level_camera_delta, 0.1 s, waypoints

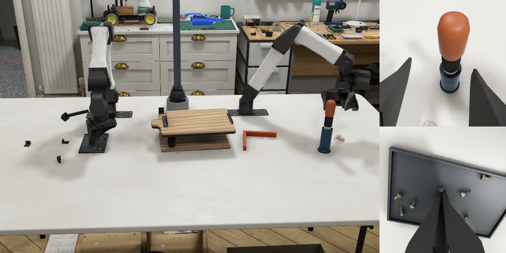R -373 820 1522, -3 100 -1, -48 -1 88, 2. L 536 671 1521, -32 51 -80, -85 21 48, 73. Camera 835, 0 44 90, 100 0 0

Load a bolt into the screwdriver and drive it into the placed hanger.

R501500500500500499498 L509517503502496509500
